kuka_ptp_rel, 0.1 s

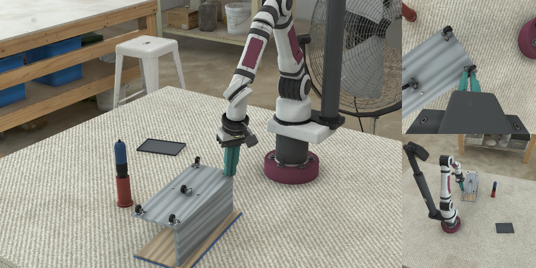R joints -6 20 116 -29 60 118, 320 -7 141, -10 -19 -98, -87 49 0, 6. Camera 1475 824 887, -71 -57 -41, -61 79 -3

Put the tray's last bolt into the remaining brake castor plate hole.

PTP_REL {A1 0.02, A2 0.15, A3 -0.23, A4 0.01, A5 0.20, A6 0.34}
GRIP(3.8)
